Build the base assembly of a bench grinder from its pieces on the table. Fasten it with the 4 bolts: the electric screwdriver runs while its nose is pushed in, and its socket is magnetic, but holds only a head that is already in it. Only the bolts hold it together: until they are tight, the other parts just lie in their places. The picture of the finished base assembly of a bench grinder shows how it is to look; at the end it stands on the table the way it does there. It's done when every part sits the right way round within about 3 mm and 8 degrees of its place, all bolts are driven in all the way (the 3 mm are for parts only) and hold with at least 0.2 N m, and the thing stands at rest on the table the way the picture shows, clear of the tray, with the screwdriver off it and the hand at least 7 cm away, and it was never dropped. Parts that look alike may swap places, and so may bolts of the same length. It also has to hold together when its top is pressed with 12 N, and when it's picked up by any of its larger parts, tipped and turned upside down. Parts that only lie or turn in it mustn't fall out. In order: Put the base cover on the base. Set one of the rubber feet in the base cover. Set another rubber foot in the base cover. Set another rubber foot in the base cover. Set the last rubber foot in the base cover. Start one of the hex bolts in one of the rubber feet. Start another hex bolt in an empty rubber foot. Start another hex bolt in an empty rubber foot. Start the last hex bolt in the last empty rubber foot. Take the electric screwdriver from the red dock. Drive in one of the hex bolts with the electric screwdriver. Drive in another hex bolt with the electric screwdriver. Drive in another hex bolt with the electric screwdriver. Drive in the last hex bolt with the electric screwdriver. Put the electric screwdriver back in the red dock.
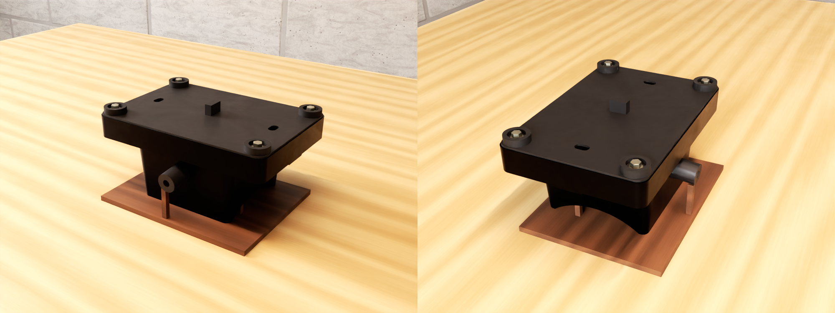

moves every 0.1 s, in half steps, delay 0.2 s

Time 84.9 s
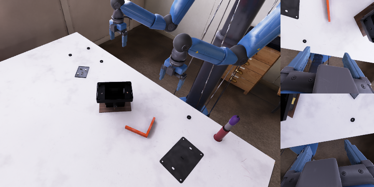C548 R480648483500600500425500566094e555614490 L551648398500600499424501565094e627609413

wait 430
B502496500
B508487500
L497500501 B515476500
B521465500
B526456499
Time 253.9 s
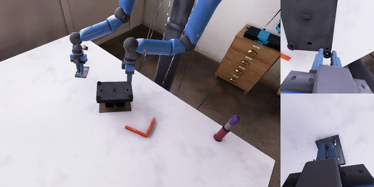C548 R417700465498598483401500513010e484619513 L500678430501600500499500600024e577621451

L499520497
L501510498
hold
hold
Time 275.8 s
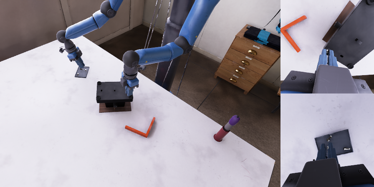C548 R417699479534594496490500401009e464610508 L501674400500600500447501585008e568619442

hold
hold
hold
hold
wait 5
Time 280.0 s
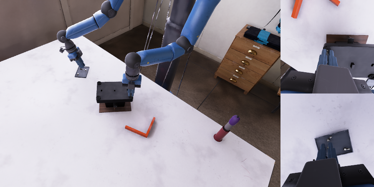C548 R417699479534594496490500401009e464610508 L503678402501600499400501504007e571620444

hold
L500498500500506500500
L503500499500520500500
L503502499500534500500
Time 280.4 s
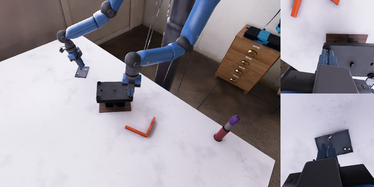C548 R417699479534594496490500401009e464610508 L503677402501600500400501506007e571620444

L500502500500546500500
L500502500500552500500
L500502500500554500500
L500502500500554500500
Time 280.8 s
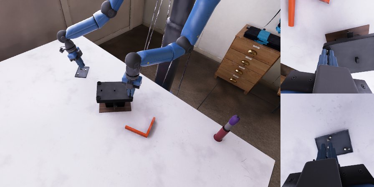C548 R417699479534594496490500401009e464610508 L503678402501600500407501538008e571620444

L500502500500554500500
L500500500500554500500
L500500500500550500500
L501500498500542500500
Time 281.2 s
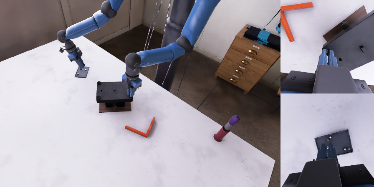C548 R417699479534594496490500401009e464610508 L503678402501600500431501572007e571620444

L501500498500524500500
hold
hold
hold
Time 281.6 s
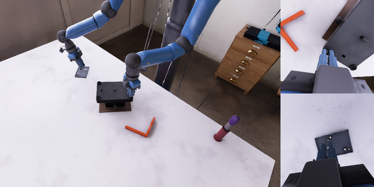C548 R417699479534594496490500401009e464610508 L503679402501600499446501584007e571620444

hold
L502498501500490500500
L502500501500458500500
L500500500499428502500
L499500502499418502500
L499500502500418500500
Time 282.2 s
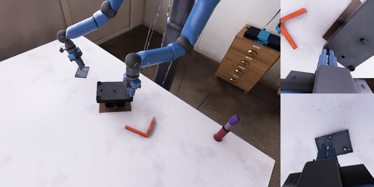C548 R417699479534594496490500401009e464610508 L503679402501600499429501571007e571620444

L500500500500418500500
L500500500500422500500
L500500500500434500500
L499500502500444500500
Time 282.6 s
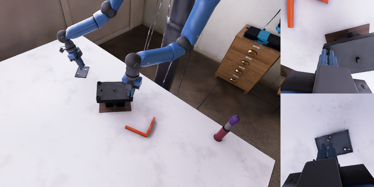C548 R417699479534594496490500401009e464610508 L503679402500600499401501515007e571620444

L499502502500448500500
L500502500500450500500
L500502500500450500500
L500502500500448500500
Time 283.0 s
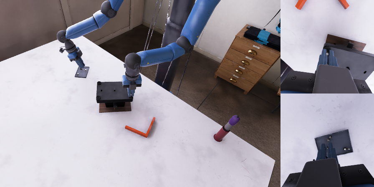C548 R417699479534594496490500401009e464610508 L503679402501600499404501472008e571620444

L500502500500448500500
L500502500500450500500
L500504500500450500500
L500504500499448502500
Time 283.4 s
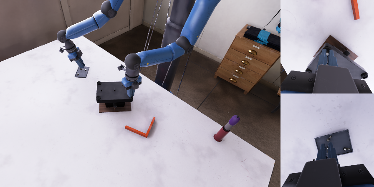C548 R417699479534594496490500401009e464610508 L503680402501600500422501437008e571620444

L500504500499448502500
L500504500500450500500
L500502500500450500500
L499502502500450500500
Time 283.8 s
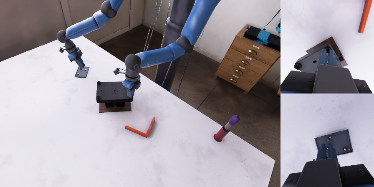C548 R417699479534594496490500401009e464610508 L503680402500600500453500412008e571620444

L500502500500450500500
L500502500502450501500
L503502499502448501500
L503502499500448500500
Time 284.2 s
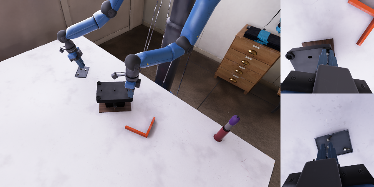C548 R417699479534594496490500401009e464610508 L503680402500600500490500401008e571620444

L502502501498450499500
L500502500498456499500
L500502500500474500500
hold
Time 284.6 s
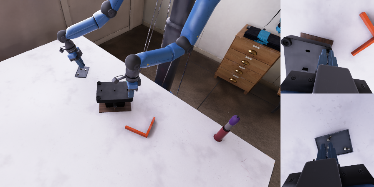C548 R417699479534594496490500401009e464610508 L503680401500600500524500403008e571620444

hold
hold
L502502501500502500500
L502502501500534500500
L502502501500576500500
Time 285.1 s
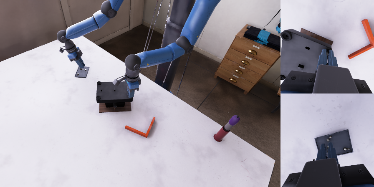C548 R417699479534594496490500401009e464610508 L503680401500600500535500406008e571620444

L502502501501598498500
L502504501501604498500
L501504503500604500500
L501504503500602500500
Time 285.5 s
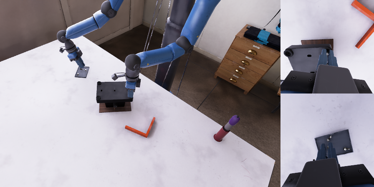C548 R417699479534594496490500401009e464610508 L503680402500600500470500405008e571620444

L502504501501604498500
L502504501501604498500
L502504501500604500500
L502504501500604500500
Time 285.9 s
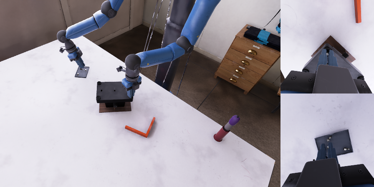C548 R417699479534594496490500401009e464610508 L503680402501600499412500453008e571620444

L502504501501604498500
L502504501501602498500
L503504499501602498500
L503504499502604501500
